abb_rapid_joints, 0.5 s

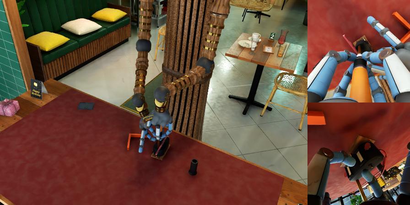R joints 5 4 -34 66 39 -51 -71, 501 119 62, 10 59 -80, 13 79 59, 29, tips 0 -24 163, 146 0 157, 0 25 163, -146 0 158. L joints -5 5 -5 90 -1 -95 119, 568 166 185, 0 2 -100, 33 -95 -2, 24, tips 0 25 178, 20 -1 177, -2 -19 177, -22 -3 177. Torso joints 702. Base. Camera 1623 720 1267, -70 -40 -58, -52 85 4
T_ROB_R: MoveAbsJ [4.6,3.8,-34.3,66.0,38.9,-50.7,-71.1], vmax, fine, tool0;
T_ROB_R: g_MoveTo 29.4;
T_ROB_R: Set_thumb [0.0,-24.4,162.7];
T_ROB_R: Set_index [146.4,-0.1,157.0];
T_ROB_R: Set_middle [0.1,24.5,162.8];
T_ROB_R: Set_ring [-145.9,0.0,157.6];
T_ROB_L: MoveAbsJ [-5.0,4.7,-4.7,89.7,-0.5,-94.8,118.6], vmax, fine, tool0;
T_ROB_L: g_MoveTo 24.4;
T_ROB_L: Set_thumb [0.0,25.0,178.3];
T_ROB_L: Set_index [20.5,-0.6,176.9];
T_ROB_L: Set_middle [-2.1,-19.0,177.5];
T_ROB_L: Set_ring [-22.4,-3.0,177.5];
Set_torso [702.5];
Set_base [0.0,0.0,0.0];

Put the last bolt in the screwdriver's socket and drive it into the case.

T_ROB_R: MoveAbsJ [4.2,4.1,-34.5,65.1,38.7,-50.3,-70.6], vmax, fine, tool0;
T_ROB_R: g_MoveTo 26.5;
T_ROB_R: Set_index [146.7,-0.1,156.6];
T_ROB_R: Set_middle [-0.9,21.7,163.5];
T_ROB_R: Set_ring [-146.6,0.0,157.6];
T_ROB_L: MoveAbsJ [-5.0,5.0,-4.7,89.4,-0.4,-95.0,118.6], vmax, fine, tool0;
T_ROB_L: g_MoveTo 9.6;
T_ROB_L: Set_thumb [0.0,-1.2,163.1];
T_ROB_L: Set_index [-12.5,-1.4,153.9];
T_ROB_L: Set_middle [-1.0,15.0,153.5];
T_ROB_L: Set_ring [12.8,0.1,154.3];
Set_base [0.0,-0.2,0.0];
